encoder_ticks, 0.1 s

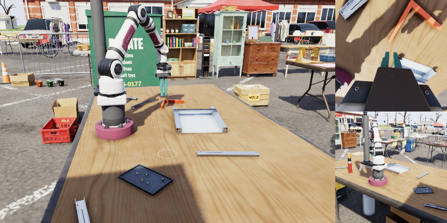R joints -50 36 100 -21 56 -60, 275 291 94, 2 -11 -99, 99 15 0, 11. Camera 49 -1078 455, 17 93 -32, 98 -18 0
1484,2456,3187,1805,2685,1368,11

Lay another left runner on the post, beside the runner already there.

1419,2492,3133,1816,2739,1574,11
